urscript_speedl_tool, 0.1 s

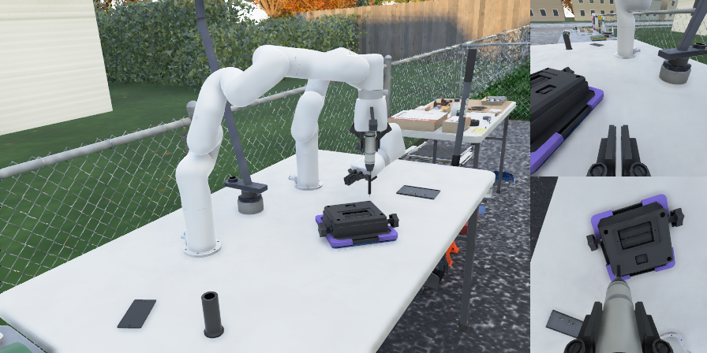R 317 386 1395, 0 100 0, -99 0 13, 34. L 290 577 1597, -81 27 -52, -54 0 84, 5. Camera 677, -2 32 95, 100 7 0

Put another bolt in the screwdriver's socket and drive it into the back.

speedl(in_tool([0.183, -0.070, 0.045, 0.00, 0.00, 0.00]), a=5) # right
rq_move(255) # right
speedl(in_tool([0.000, 0.000, 0.000, 0.00, 0.00, 0.00]), a=5) # left
rq_move(234) # left
